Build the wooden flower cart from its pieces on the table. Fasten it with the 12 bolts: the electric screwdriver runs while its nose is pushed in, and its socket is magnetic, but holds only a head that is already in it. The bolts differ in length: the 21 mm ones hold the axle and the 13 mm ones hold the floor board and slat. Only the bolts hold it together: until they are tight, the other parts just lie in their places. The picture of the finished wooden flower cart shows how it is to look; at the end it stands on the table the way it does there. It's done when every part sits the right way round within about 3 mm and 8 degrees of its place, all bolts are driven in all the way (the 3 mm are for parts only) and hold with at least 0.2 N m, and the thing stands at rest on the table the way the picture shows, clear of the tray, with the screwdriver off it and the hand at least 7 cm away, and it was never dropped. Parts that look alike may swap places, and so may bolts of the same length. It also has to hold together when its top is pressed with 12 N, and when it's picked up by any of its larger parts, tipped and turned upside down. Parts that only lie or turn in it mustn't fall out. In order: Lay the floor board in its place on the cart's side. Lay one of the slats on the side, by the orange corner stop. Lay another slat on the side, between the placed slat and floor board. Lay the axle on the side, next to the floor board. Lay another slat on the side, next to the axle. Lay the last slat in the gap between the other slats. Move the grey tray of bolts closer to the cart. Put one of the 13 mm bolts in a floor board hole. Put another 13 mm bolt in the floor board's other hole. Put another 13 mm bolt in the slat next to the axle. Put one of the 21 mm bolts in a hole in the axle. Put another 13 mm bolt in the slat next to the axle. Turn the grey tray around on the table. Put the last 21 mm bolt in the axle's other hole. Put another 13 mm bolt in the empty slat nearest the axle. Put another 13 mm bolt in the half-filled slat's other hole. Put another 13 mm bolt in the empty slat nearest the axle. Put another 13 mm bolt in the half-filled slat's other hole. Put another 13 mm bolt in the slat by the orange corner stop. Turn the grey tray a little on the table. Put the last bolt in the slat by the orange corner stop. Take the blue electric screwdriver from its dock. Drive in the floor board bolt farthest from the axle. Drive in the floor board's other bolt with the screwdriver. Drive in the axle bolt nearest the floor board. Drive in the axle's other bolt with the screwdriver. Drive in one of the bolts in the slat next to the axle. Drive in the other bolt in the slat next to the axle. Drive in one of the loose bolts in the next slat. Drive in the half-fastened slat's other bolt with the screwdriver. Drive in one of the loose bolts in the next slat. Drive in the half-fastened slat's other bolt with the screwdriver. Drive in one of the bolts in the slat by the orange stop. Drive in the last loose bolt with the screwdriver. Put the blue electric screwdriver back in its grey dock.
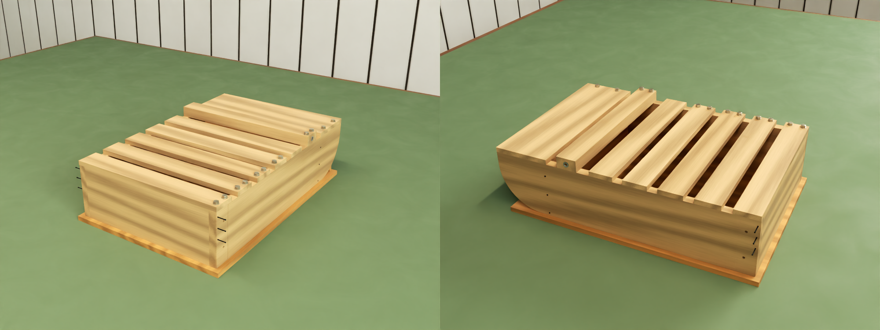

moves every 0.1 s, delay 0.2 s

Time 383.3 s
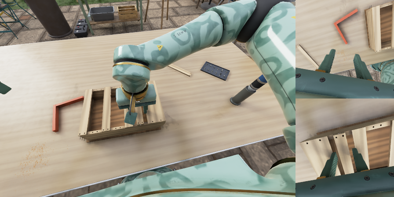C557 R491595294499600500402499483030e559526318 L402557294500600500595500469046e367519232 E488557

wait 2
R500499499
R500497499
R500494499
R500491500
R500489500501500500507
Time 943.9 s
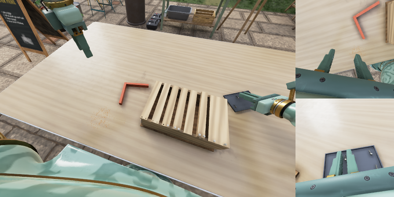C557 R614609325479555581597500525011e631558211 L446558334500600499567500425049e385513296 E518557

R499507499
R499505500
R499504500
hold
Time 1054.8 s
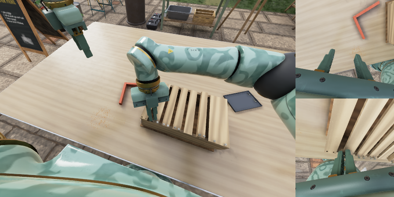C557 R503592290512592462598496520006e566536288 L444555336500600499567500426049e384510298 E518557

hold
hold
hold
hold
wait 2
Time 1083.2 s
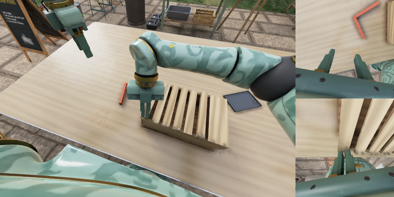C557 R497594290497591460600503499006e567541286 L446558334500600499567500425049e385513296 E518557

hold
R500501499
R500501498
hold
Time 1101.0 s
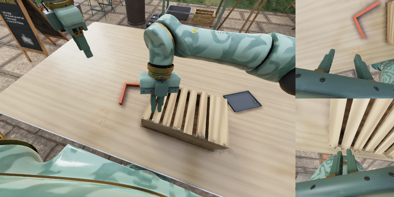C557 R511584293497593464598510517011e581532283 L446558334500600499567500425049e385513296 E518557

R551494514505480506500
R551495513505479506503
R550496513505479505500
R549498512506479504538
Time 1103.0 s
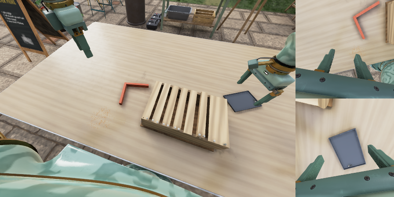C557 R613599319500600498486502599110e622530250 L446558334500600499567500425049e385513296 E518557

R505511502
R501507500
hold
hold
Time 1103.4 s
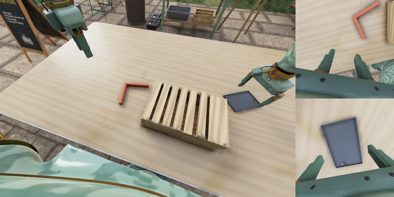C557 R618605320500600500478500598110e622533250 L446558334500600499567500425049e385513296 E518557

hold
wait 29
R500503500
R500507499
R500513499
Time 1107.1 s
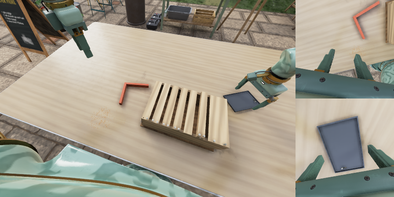C557 R618613320500600500479500598110e622537251 L446558334500600499567500425049e385513296 E518557

R500504499
hold
hold
R500499499500500499460
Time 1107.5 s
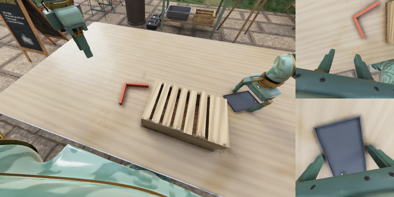C557 R618616320500600500478500598110e621539251 L446558334500600499567500425049e385513296 E518557

R500499499500500499460
R500499500500500500460
R500499500500500500490
R500499500500500500490
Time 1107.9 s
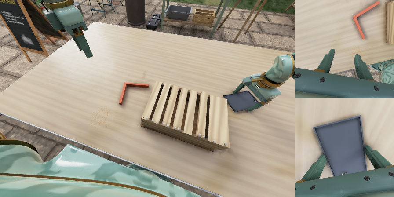C557 R618616320501600500479500598096e621539251 L446558334500600499567500425049e385513296 E518557

R500499500500500500490
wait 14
R501499500
R501497500500498500500
R501495499500496500500
R500494499500494500500
R500492500500491500500
R499492500500488500500
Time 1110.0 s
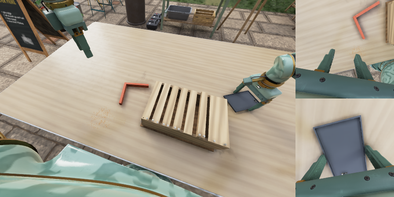C557 R618616320501600500475501597096e622538251 L446558334500600499567500425049e385513296 E518557

R499492500500486500500
R499495499500486500500
R500498499500488500500
R500501499500492500500
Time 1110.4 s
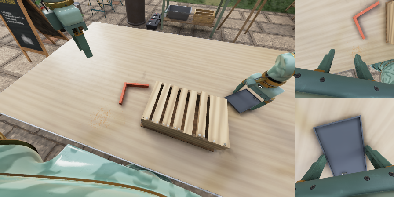C557 R617611322501600500457501590096e620534253 L444555336500600499567500426049e384510297 E518557

R499501500501495500500
R499499500501497500500
R500498499
hold
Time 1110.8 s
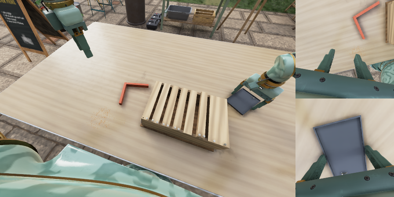C557 R616613322500600500447500585096e620535253 L444555336500600499567500426049e384510297 E518557

hold
R500498499500500500500
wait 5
R499500499500500500514
hold
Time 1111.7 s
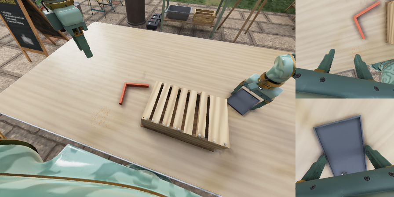C557 R618616320501600500446500584096e621538251 L446558334500600499567500425049e385513296 E518557

hold
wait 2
R500498499
R500495499
R500489499
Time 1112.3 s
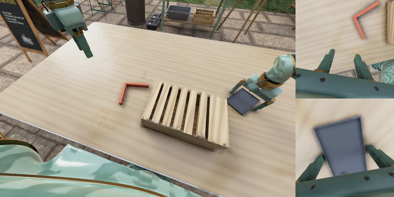C557 R618616320500600500446500584110e621538251 L446558334500600499567500425049e385513296 E518557

R500484499
R500482499
R499482500
R499487500
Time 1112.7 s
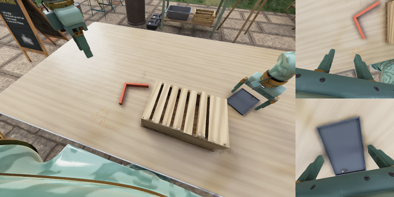C557 R618611320501600500446500584110e622535250 L446558334500600499567500425049e385513296 E518557

R500491500
hold
R500498500
hold
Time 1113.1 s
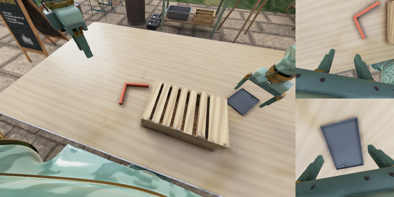C557 R618606320501600500446500584110e622533250 L446558334500600499567500425049e385513296 E518557

hold
hold
hold
R500499499
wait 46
R500498500
R500496500
R499495500
R500495500
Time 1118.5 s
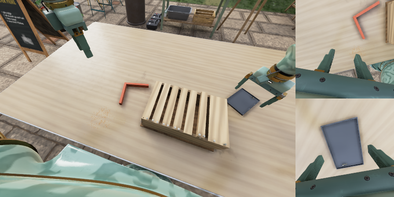C557 R618606320501600500446500584110e622533250 L446558334500600499567500425049e385513296 E518557

hold
R501501500
R501504499
R500505499
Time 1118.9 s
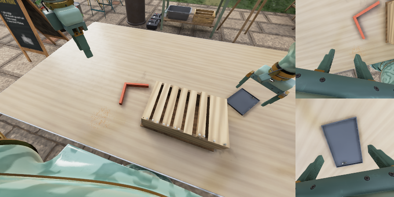C557 R618604320501600500446500584110e622532250 L446558334500600499567500425049e385513296 E518557

R499504499
hold
hold
hold
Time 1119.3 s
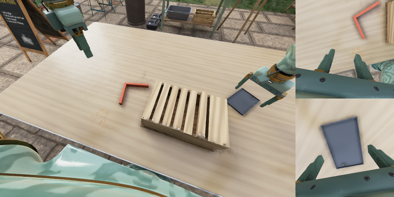C557 R618606320501600500446500584110e622533250 L446558334500600499567500425049e385513296 E518557

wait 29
R500502500
R500506500
R501511500
R501516499
R501517499
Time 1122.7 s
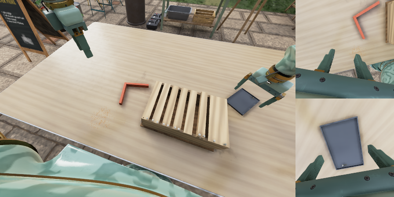C557 R618608320501600500446500584110e622535250 L446558334500600499567500425049e385513296 E518557

R500514499
R499509499
R499506499
R500503500
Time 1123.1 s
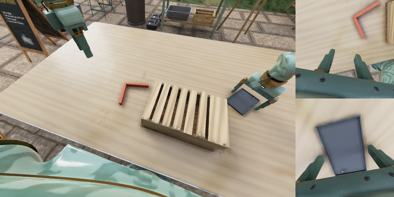C557 R618615320500600500446500584110e622538251 L446558334500600499567500425049e385513296 E518557

hold
hold
R500499499500500500460
R500499499500500500460
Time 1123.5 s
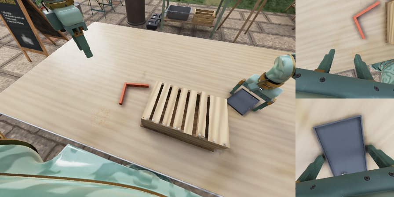C557 R618616320500600500446500584110e621538251 L446558334500600499567500425049e385513296 E518557

R500499499500500500460
R500499499500500500490
R500499499500500500490
R500499499500500500490
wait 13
R500498499
R501497500500499500500
R501495500500497500500
R501493500500493500500
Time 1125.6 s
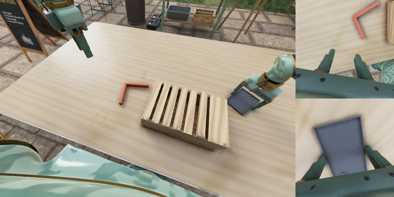C557 R618616320500600500446500584096e621538251 L446558334500600499567500425049e385513296 E518557

R500492500500490500500
R499492500501488500500
R499492500501487500500
R499495500500487500500
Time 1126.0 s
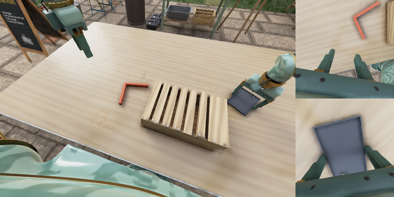C557 R617612322500600499436501577096e620534253 L444555336500600499567500426049e384510297 E518557

R498498500500488500500
R498500499500491500500
R499501499500494500500
R500500499500497500500
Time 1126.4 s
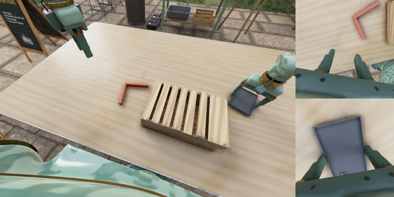C557 R617612323500600500423500564096e620534254 L444555336500600499567500426049e384510298 E518557

hold
R500497499
hold
hold
hold
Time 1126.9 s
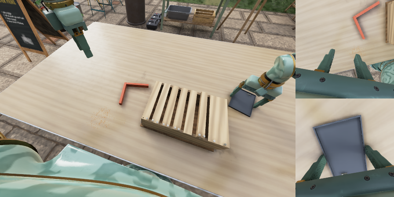C557 R617613322500600500421500561096e620535254 L444555336500600499567500426049e384510297 E518557

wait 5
R500500499500499500514
hold
hold
hold
hold
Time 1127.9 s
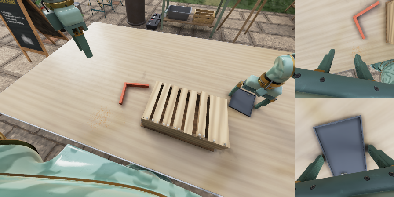C557 R619616320500600500420500560110e621538252 L446558334500600499567500425049e385513296 E518557

hold
R500498500
R499496499
R499492499
R499488499
R499484500
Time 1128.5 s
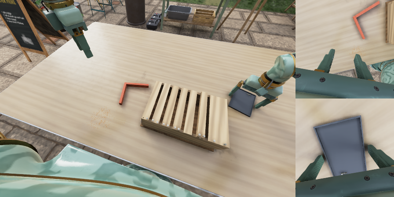C557 R618615320500600500420500560110e621537251 L446558334500600499567500425049e385513296 E518557

R499482500
R499484499
R500488500
R500492500
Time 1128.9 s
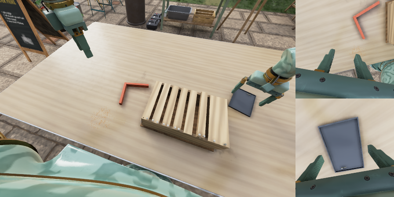C557 R618608320500600500420500560110e622533250 L446558334500600499567500425049e385513296 E518557

R500496500
hold
hold
hold
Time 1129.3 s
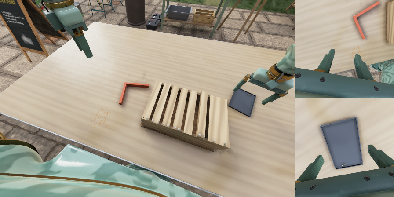C557 R618606320500600500420500560110e622533250 L446558334500600499567500425049e385513296 E518557

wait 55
R500497499501501500500
R501494499501503501500
R504493500502507503500
R506493500504512506500
R508496500506518509500
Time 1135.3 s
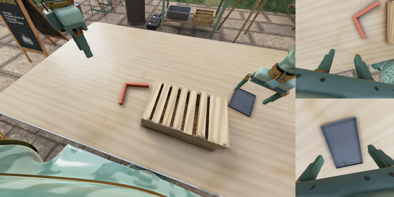C557 R619604320498600502424498565110e623532249 L446558334500600499567500425049e385513296 E518557

R509498501507523512490
R510500501507526514500
R511500501507527516460
R512500501506527518460
